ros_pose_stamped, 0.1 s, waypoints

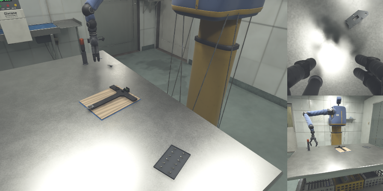R 527 -648 78, 0 0 -100, 34 94 0, 80, tips 0 -51 176, 15 51 178, -15 51 178. Base. Camera 1068 824 669, -48 -69 -54, -82 57 0
pose: {position: {x: 0.5272, y: -0.6480, z: 0.0782}, orientation: {x: -0.175, y: -0.985, z: -0.001, w: 0.001}}
gripper: {position: 0.0798}
thumb: {thumb_x: 0.0000, thumb_y: -0.0514, thumb_z: 0.1765}
index: {index_x: 0.0152, index_y: 0.0509, index_z: 0.1782}
middle: {middle_x: -0.0152, middle_y: 0.0508, middle_z: 0.1780}
base: {forward: 0.0000, left: 0.0000, turn_left: 0.000}

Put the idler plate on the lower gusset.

pose: {position: {x: 0.4862, y: -0.7081, z: 0.0785}, orientation: {x: -0.171, y: -0.985, z: -0.002, w: 0.004}}
gripper: {position: 0.0797}
thumb: {thumb_x: 0.0000, thumb_y: -0.0517, thumb_z: 0.1768}
index: {index_x: 0.0152, index_y: 0.0508, index_z: 0.1782}
middle: {middle_x: -0.0152, middle_y: 0.0507, middle_z: 0.1780}
base: {forward: 0.0000, left: -0.0003, turn_left: -0.001}
